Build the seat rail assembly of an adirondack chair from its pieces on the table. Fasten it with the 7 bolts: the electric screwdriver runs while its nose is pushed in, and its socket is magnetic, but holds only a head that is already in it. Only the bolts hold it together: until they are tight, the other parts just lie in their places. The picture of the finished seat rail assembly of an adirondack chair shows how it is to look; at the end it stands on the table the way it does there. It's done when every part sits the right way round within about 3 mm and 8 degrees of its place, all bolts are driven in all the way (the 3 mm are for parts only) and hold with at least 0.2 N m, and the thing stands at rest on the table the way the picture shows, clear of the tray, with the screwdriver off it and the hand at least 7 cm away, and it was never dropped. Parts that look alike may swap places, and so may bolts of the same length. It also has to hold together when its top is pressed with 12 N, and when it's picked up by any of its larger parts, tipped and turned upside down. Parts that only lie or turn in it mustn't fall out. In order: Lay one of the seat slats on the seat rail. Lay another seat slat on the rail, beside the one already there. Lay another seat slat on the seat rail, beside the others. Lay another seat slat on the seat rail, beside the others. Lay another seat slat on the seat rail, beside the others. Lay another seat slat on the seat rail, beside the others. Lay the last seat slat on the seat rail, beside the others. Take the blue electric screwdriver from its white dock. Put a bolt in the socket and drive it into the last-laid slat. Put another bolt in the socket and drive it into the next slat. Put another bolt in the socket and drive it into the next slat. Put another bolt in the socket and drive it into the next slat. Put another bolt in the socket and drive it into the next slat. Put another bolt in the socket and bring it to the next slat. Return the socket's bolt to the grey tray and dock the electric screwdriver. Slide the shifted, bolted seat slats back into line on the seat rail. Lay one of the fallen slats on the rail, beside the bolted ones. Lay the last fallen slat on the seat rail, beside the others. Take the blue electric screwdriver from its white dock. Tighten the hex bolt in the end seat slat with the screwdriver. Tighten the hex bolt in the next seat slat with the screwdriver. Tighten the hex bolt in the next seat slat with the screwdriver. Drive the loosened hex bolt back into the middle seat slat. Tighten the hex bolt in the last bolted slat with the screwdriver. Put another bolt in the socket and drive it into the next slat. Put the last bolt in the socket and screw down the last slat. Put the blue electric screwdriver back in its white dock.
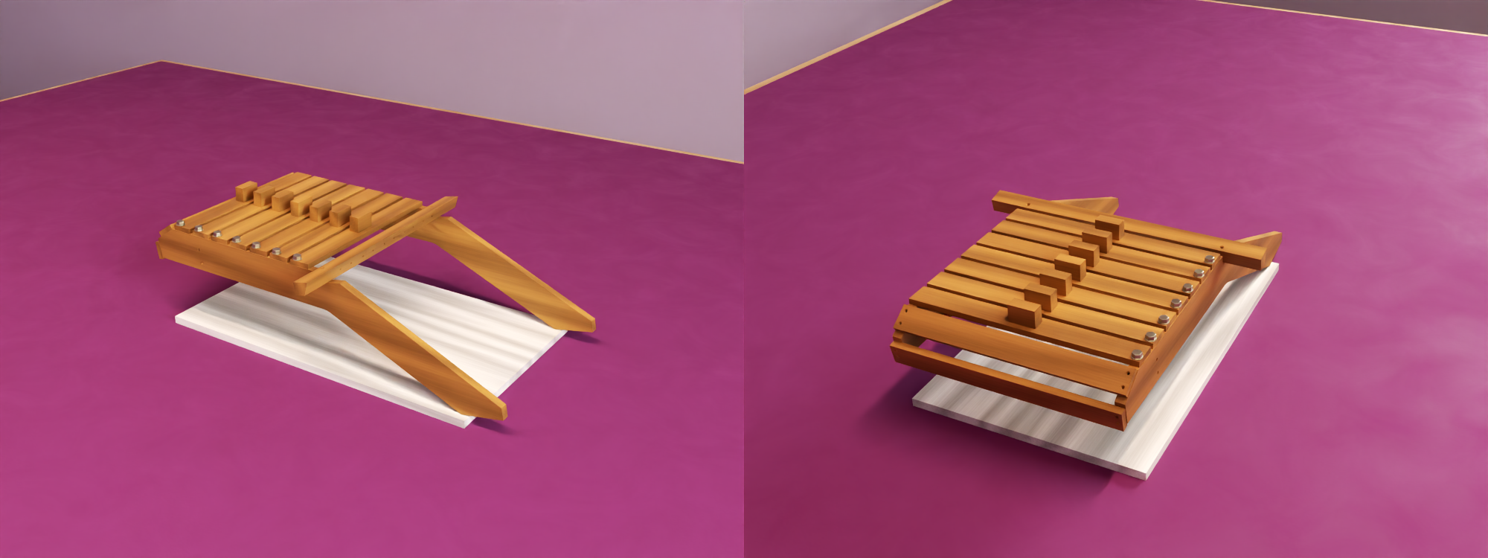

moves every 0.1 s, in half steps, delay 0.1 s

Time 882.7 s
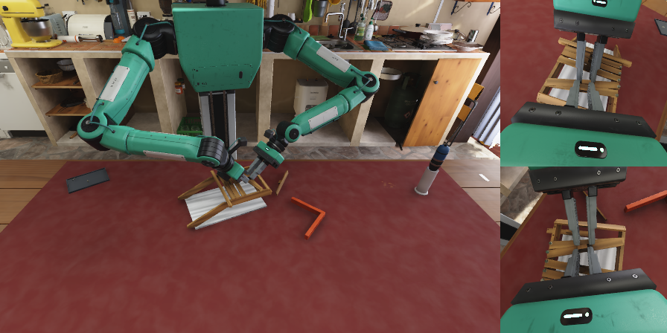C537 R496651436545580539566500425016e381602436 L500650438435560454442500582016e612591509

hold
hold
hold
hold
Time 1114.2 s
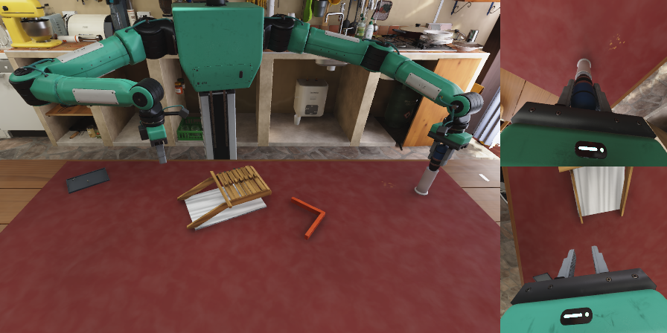C537 R429622425499600501541501409032e339569447 L670637445502600499459502591036e626566528

R524508504506500488503 L495490504
R544516503508500480500 L495478504
R563524505513500472495 L495464504
R586532507516500464500 L497448504e504480498
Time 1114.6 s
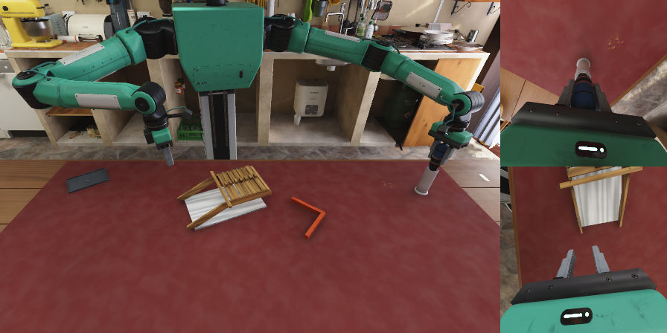C537 R439625426513599507541501409030e341573446 L670633446501600500458500591036e626565528

R599538508519500457500 L498436501
R605538510520500455500e533550491 L500426500
R604538512519500453500 L499418498
R599538512518500454500 L496418502
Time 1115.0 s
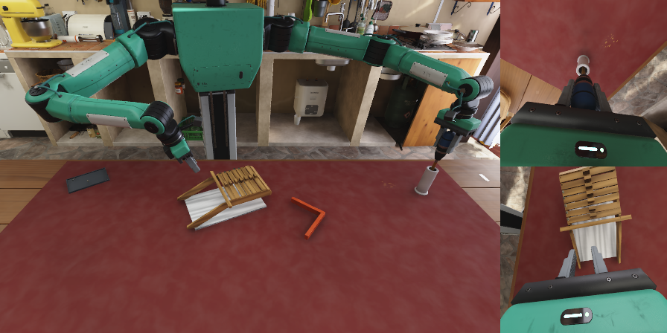C537 R460633428542588521542501409030e348583444 L670619446501600500459500591036e627559529

R594538510519500456500 L493418503
R577534507516502464500 L484428503500496500500
R562534508512502470500 L468436502498492501500
R539530508507500481500 L446456504500488500500
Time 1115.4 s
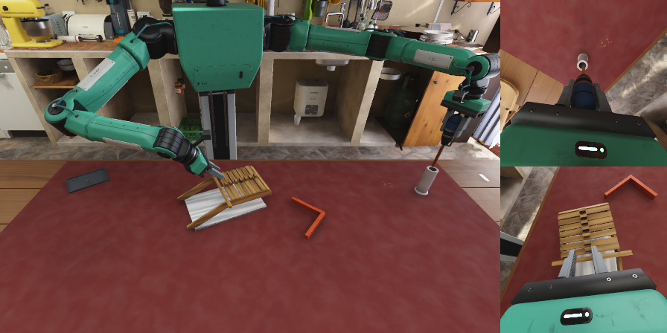C537 R478641429564571530542501409030e355596445 L667605446501600500456501590036e628555532

R520526506504500489500 L427472506500484500500
R508514503 L411488505500480500500
R501506502501500497500 L402496505501476502500
R496502502 L397498503501474502500
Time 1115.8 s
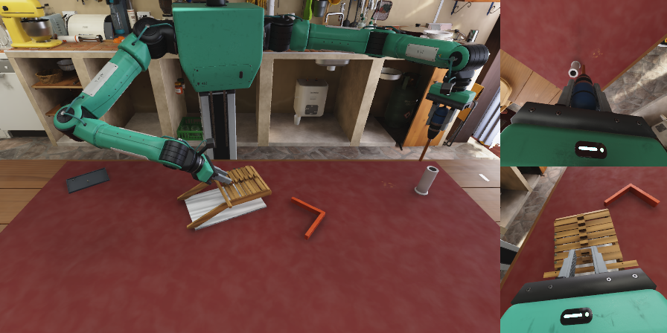C537 R481645430567567532542501409030e358600446 L650602447502600500444501583036e628555538

R496502502 L396498501498474501500
R496502502 L394498500498474501500
L392498501501474502500
L392496501501474502500e498498487
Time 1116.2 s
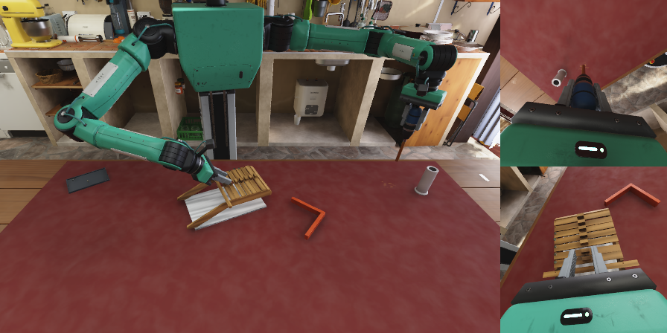C537 R481646430567567532542501409030e357600447 L628602447501600500429501570036e629556540

L389496500500474500500
L389500500500474500500
L389504500501474502500
L391502499501474502500
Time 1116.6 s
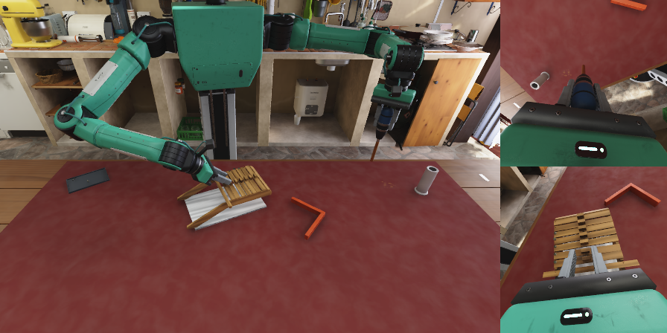C537 R481646430567567532542501409030e358599447 L605603446501600500417501555036e628556536

L390502502500474500500e494506461
L389502505500474500500
L389500505498474501500
L390498502498476501500
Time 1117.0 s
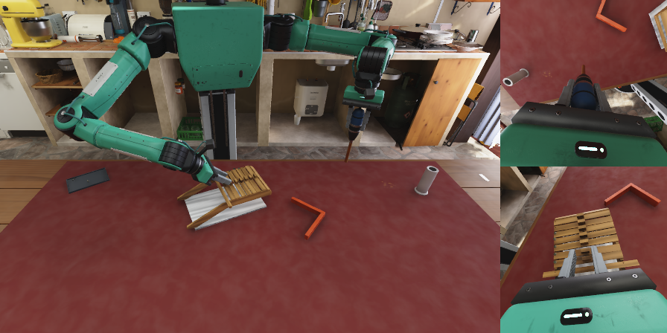C537 R481646430567567532542501409030e358600447 L582604447501600500408501538036e627558528

L389496500500476500500
L393496503501474502500e480508430
L396496506501474502500
L396494506500474500500
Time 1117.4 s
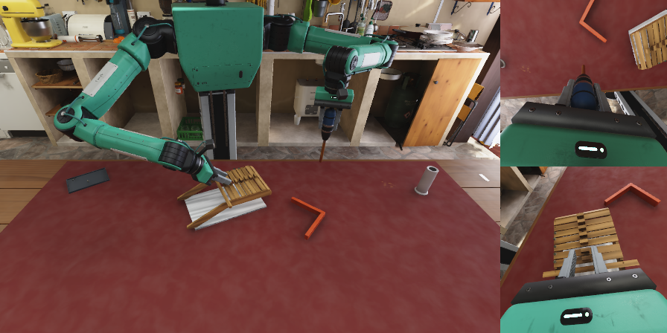C537 R481646430567567532542501409030e357600447 L560604447500600500402500521036e623560514

L393494503500474500500
L390496502500474500500
L391496499500474500500
L391498499500474500500e444506412
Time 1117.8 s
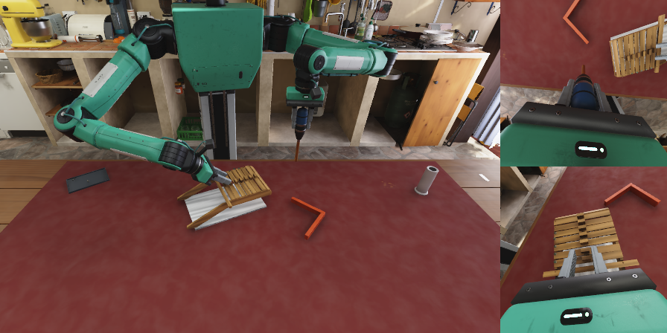C537 R481646430567567532542501409030e357600447 L537604447500600500400500501036e614563496

L393498498500474500500
L394496500500474500500
L393494503498476501500
L392496506498476501500e428486424
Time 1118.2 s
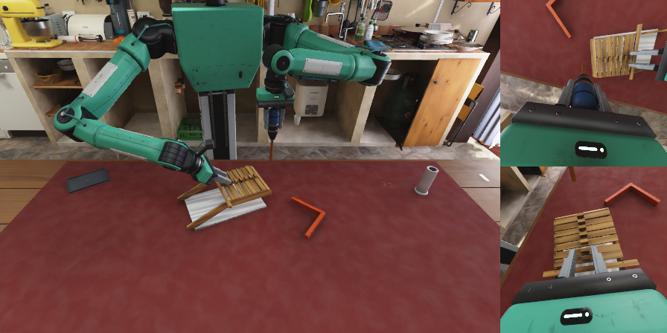C537 R481646430567567532542501409030e357600447 L514604447500600500402500483036e599565478

L392498506501474502500e422472426
L396500501501474502500
L398502500500474500500
L399502502498474501500
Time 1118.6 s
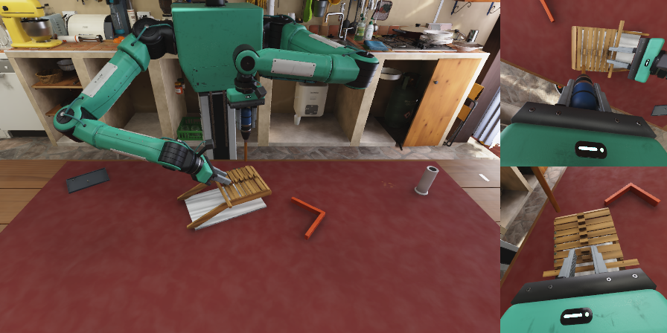C537 R481646430567567532542501409030e357600447 L491605447500600501407500464036e581562463

L407502505498476501500
L420508505498480501500
L436514502500484500500
L458516500501490502500
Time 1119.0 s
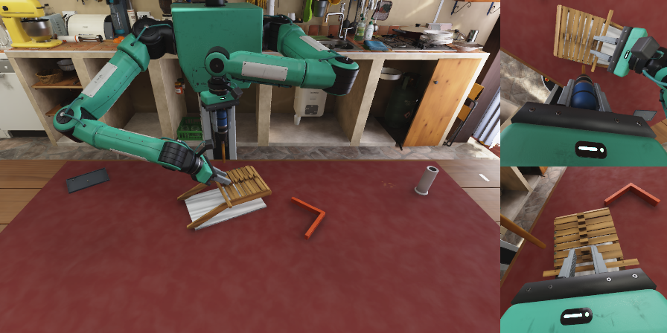C537 R480646430567567532542501409030e357600447 L473607447500600500413500450036e565563456

L477514502501494502500
L493510503
L502504504
L504500503
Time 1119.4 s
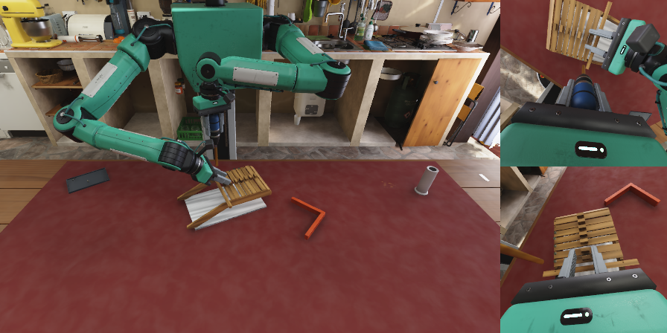C537 R480646430567567532542501409030e357600447 L470610447499600501415500448036e562565455

L502500504
L502500504
hold
hold
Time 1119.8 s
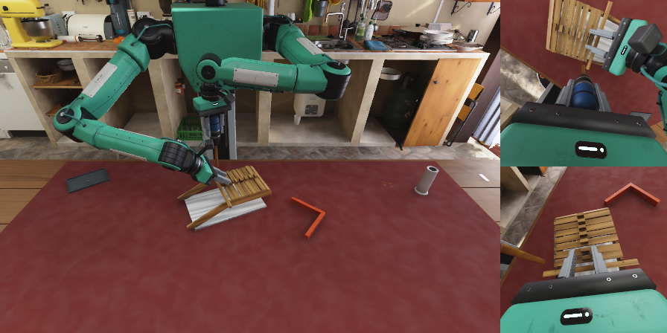C537 R480646430567567532542501409030e357600447 L470610447499600501415500448036e562566455

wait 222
R501500502 L503500501
L506504499
R503504501 L509510496
R504508498 L512514492
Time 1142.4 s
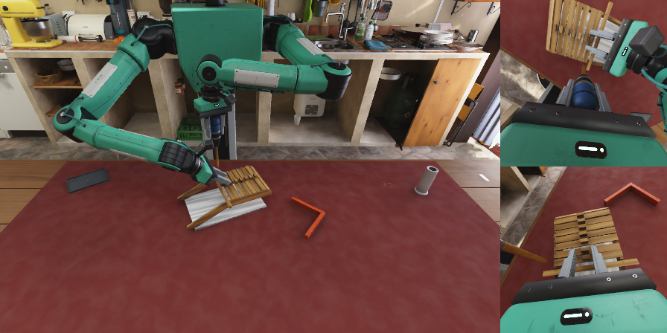C537 R480646430567567532542501409030e358600447 L471612447500600501415500448036e563566455

R502512499 L510514493
R501512502 L506510495498500501500
R500512504 L504506498
R500510504 L504504503
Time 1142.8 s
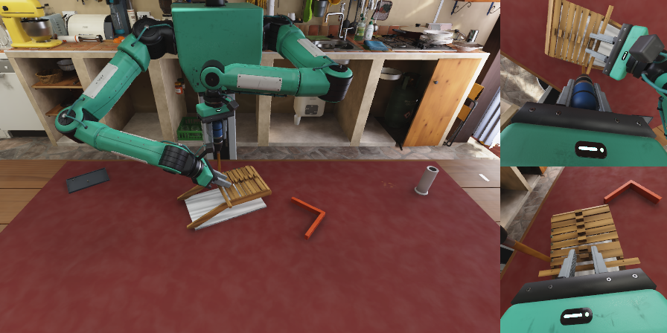C537 R481649429567567532542501409030e358602447 L473615445499600500414499448036e565568456

R500508504
R501506502
R501506502
hold
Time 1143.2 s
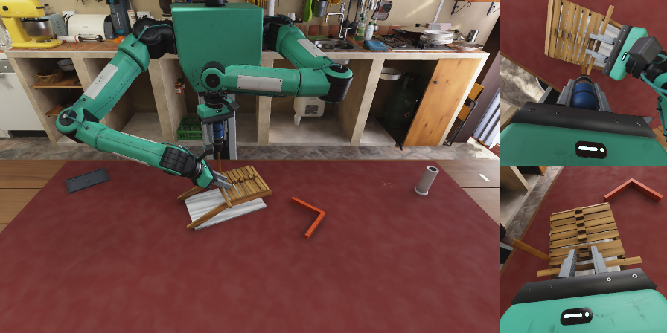C537 R481650429568567532542501409030e358602447 L473615445499600500414499448036e565568456

R501508502
hold
hold
hold
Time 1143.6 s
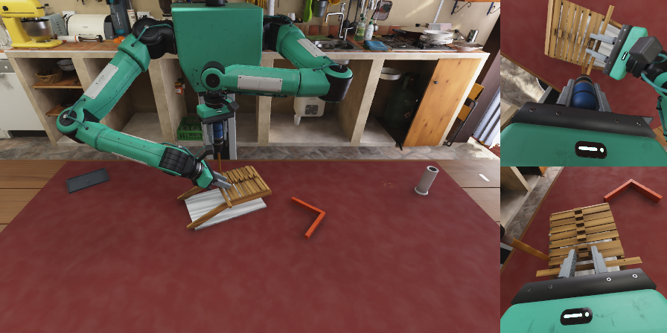C537 R481650429568566532542500409030e358602447 L473616445499600500414499448036e565568456

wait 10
R500508504499500503490
R500506504
hold
hold
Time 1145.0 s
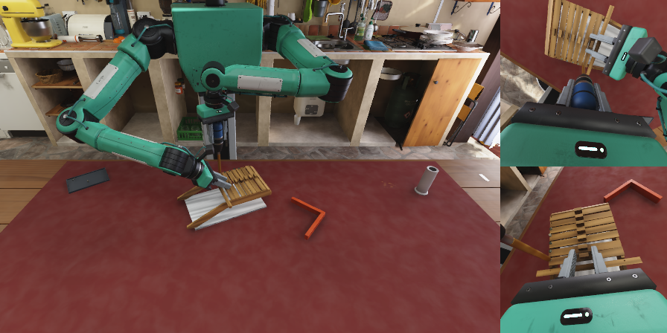C537 R481650429568566531542500409030e358602448 L473616445499600500414499448036e565568456

hold
hold
R502506504501500502480
hold
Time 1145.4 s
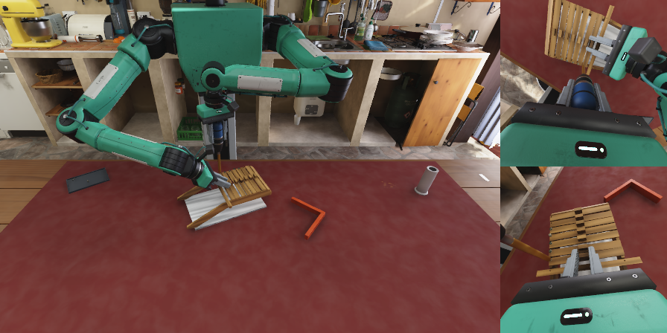C537 R481650429568566532542500409017e358602447 L473615445499600500414499448036e565568456

L503498501
hold
hold
L501496502
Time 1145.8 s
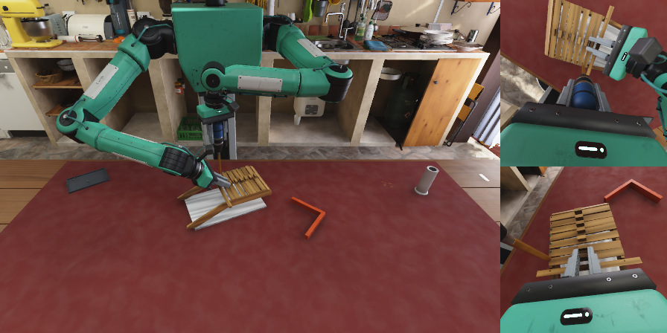C537 R481650429568566532542501409016e358602447 L473616445499600500414499448036e565568456

R499508503 L501498502
R500508504 L501500502
R500510504 L501504502
L501504502
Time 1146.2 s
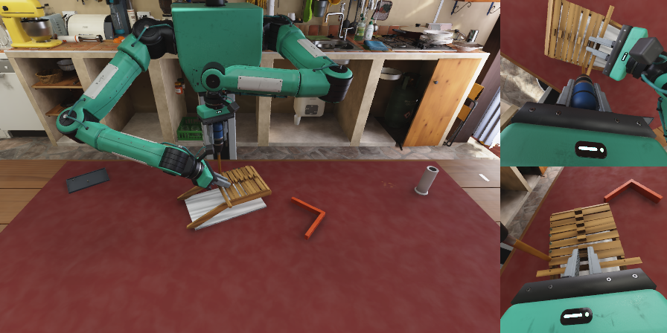C537 R481650429568566532542501409016e358602447 L473616445499600500414500448036e565568456

L501504502
L502504504
L504506503
L504508503
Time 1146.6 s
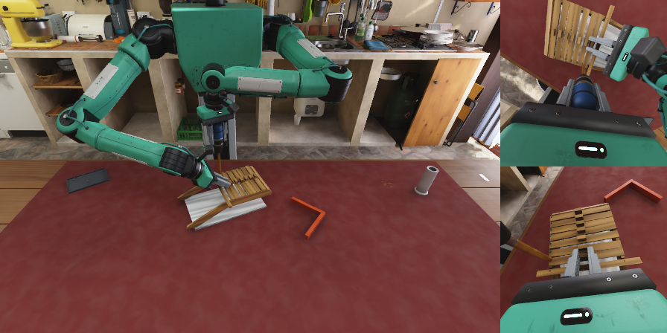C537 R481650429568566532542500409016e358602447 L473617445499600500414499448036e565569457

L501508502
L501508502
L503508501
L503508501
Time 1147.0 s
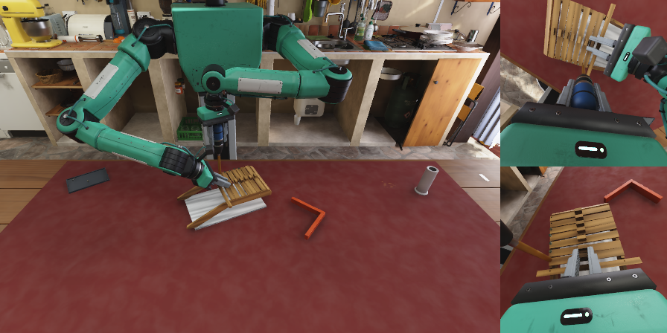C537 R481650429568566532542500409016e358602447 L473618445499600501415500448036e565569457

L503508501
L504510498
L504510498
hold
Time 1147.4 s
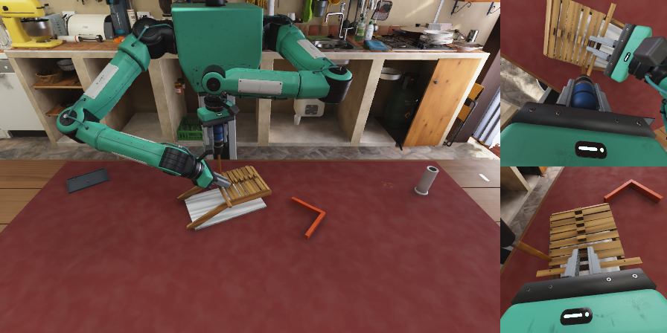C537 R481650429568566532542500409016e358602447 L473618445499600501414500448036e565570457

hold
hold
hold
hold
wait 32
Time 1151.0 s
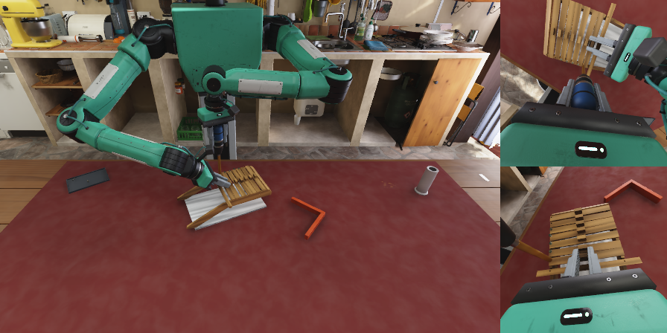C537 R481650429568566532542500409016e358602447 L473618445499600501414500448036e565570457

hold
hold
hold
hold
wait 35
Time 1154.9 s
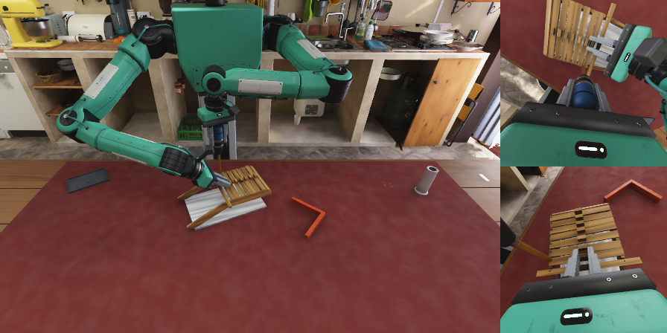C537 R481650429568566532542500409016e358602448 L473618445499600501414500448036e565570457

hold
hold
hold
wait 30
R500512504499500503514
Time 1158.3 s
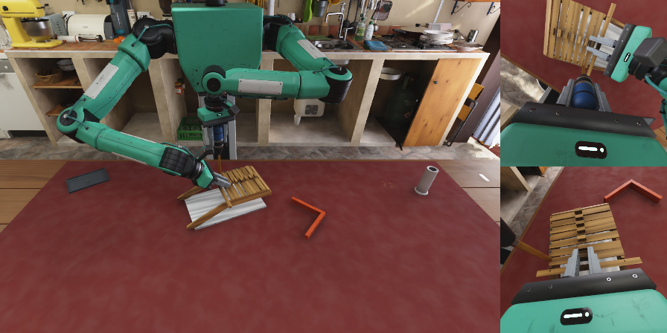C537 R481650429568566532542500409016e358602448 L473618445499600501414500448036e565570457

L502508499
L502504499
L502500499
L501494502
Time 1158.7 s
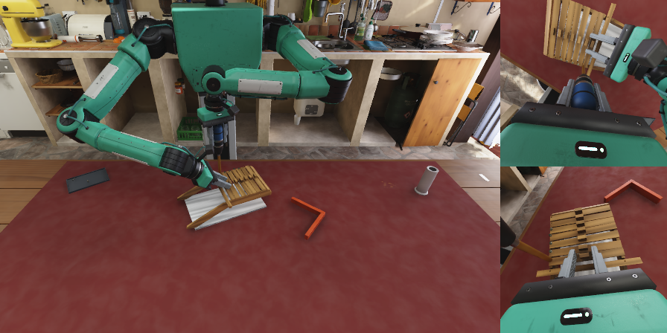C537 R481650429568566531542500409030e358602448 L473618445499600501414500448036e565569457

R499510503 L501490502
L501486502
R499510503 L501476502
R499510503 L503468505
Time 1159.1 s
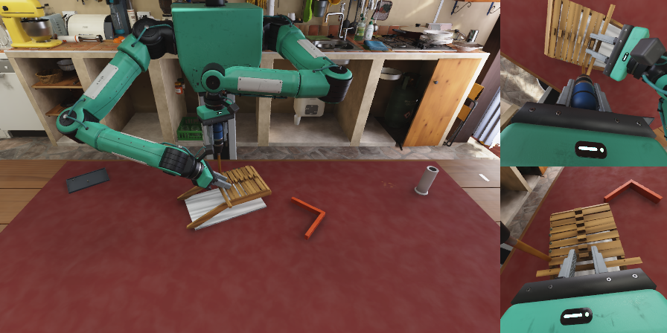C537 R481650429568566531542500409030e358602448 L473615445499600500415499448036e565568456

L504464509
R501508502 L508464512
R501502502 L512472516
R499494503 L515488517
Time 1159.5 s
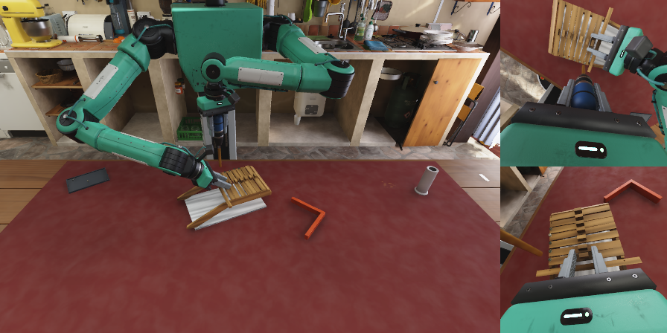C537 R481650429568566531542500409030e358602447 L474609447499600500414499448036e566565456

R497480504 L514500515
R499466503 L510506515
R504462505 L505506511
R510466506 L503504505
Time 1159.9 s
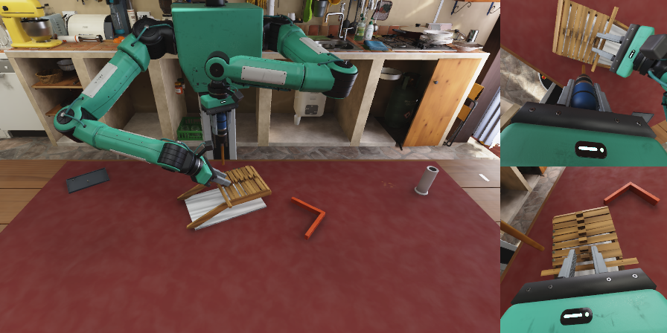C537 R480645429567567531542501409030e357600446 L476610449499600500414499448036e568565457

R515480508
R520500510 L501500502
R521520512 L502500504
R516530510 L502500504
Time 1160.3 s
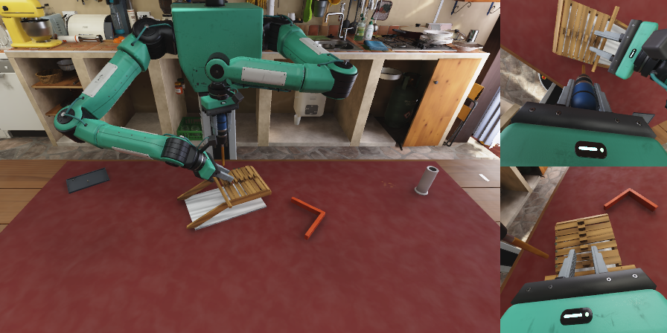C537 R484644431567567531542501409030e360601445 L476611449499600500414500448036e568566457

R510530506
R503526505 L501498502
R500520504
R500512504
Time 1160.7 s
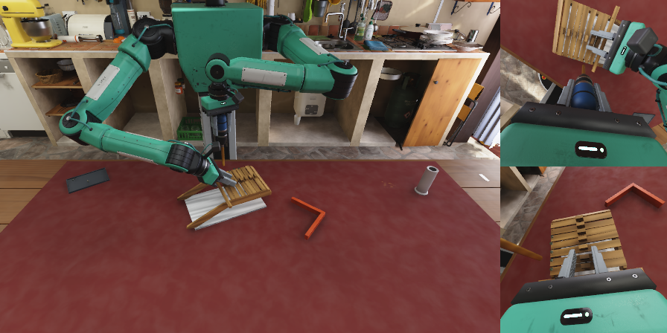C537 R485650431567567531542501409030e361603446 L476611449499600500414500448036e568566457

R499506503
hold
hold
hold
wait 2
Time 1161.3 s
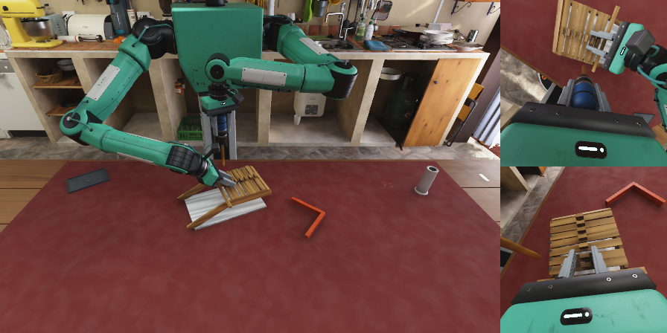C537 R485650431568567531542500409030e361604447 L476611449499600500414499448036e568566457

hold
hold
hold
hold
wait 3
